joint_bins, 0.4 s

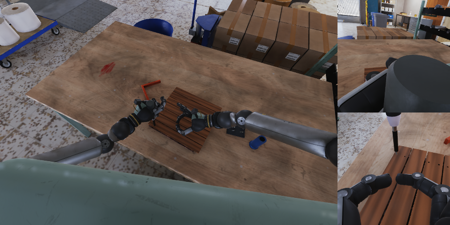R joints 50 41 -92 90 -18 25 129, 459 18 103, -1 92 -40, 100 1 -1, 5, tips 0 -12 129, 23 102 129, 0 10 131, -23 102 129. L joints 4 48 -54 108 21 11 128, 527 93 208, 77 -64 4, -64 -77 4, 0, tips 0 -2 138, 23 31 54, 0 16 79, -23 34 49. Torso joints 818. Base. Camera 122 10 769, 51 7 -86, 14 -99 0

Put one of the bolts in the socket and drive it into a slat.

128 128 128 128 128 128 128 10 128 128 128 128 128 128 128 128 128 128 128 128 127 128 128 128 128 129 127 0 128 128 128 128 128 128 128 128 128 128 128 128 128 128 128 128
